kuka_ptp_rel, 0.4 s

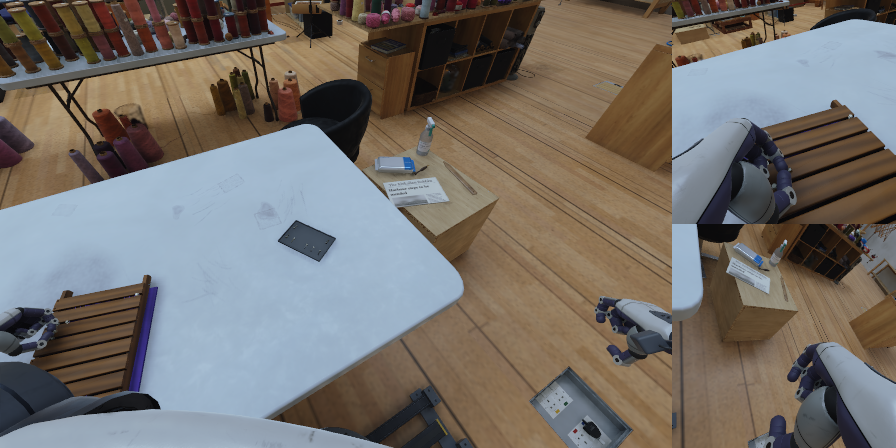R joints -26 53 23 118 50 -62 11, 420 -448 129, 0 0 -100, 100 0 0, 26, tips 16 18 107, 16 76 107, 6 44 75, -10 40 66, -21 39 59. L joints -45 41 54 70 107 -63 -36, 212 666 54, 22 -47 -85, -90 -43 0, 0, tips 18 -41 106, 19 -53 107, 7 -45 62, -10 -43 56, -22 -42 51. Torso joints 735. Base. Head 12 49. Camera 126 16 683, 64 14 -76, 21 -98 0

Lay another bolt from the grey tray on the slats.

R: GRIP(26.3)
L: PTP_REL {A1 1.89, A2 -0.35, A3 -1.04, A4 -2.77, A5 -0.12, A6 0.13, A7 -2.26}
